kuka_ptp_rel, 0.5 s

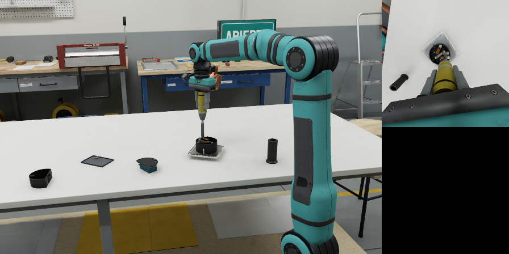R joints -23 1 97 0 82 73, 622 233 217, 0 -1 -100, 77 64 0, 36. Camera -814 509 607, 94 -15 -32, -16 -99 -2

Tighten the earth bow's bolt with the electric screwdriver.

PTP_REL {A1 -0.03, A2 0.26, A3 0.13, A4 0.00, A5 -0.39, A6 0.03}
GRIP(26.4)
